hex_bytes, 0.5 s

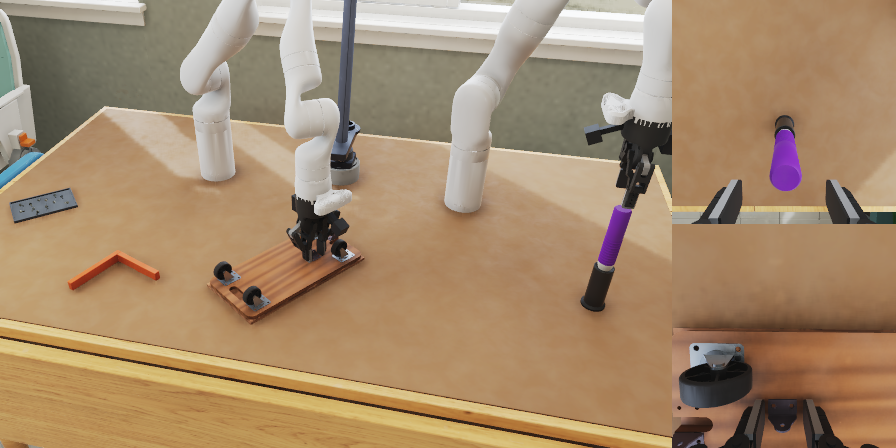R -43 826 1084, 0 100 0, -73 0 -68, 31. L 526 589 953, 0 100 0, 22 0 98, 65. Camera 868, 0 57 82, 100 0 0

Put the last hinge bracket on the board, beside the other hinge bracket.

802800807800800800D488008008008008008003EA
